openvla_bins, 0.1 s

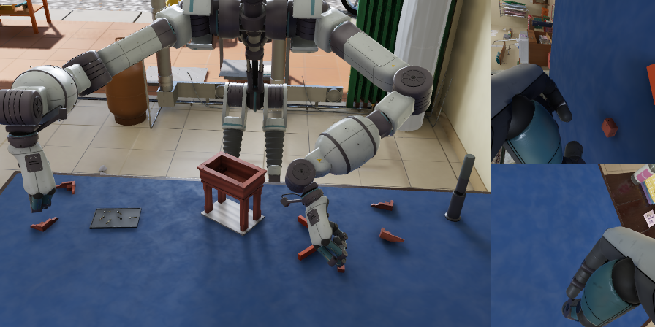R -516 91 1262, -34 58 74, 43 80 -43, 0, tips 21 46 153, 25 71 155, 8 55 93. L 277 251 1397, 73 64 25, 20 -55 81, 18, tips 24 -31 133, 25 -85 135, 8 -55 93. Base. Camera 1803, 0 -83 -55

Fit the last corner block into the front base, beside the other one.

128 128 128 128 128 128 1 128 128 128 128 128 128 128 128 128 128 133 131 124 127 127 40 128 128 128 128 128 128 128 128 128 128 128 128
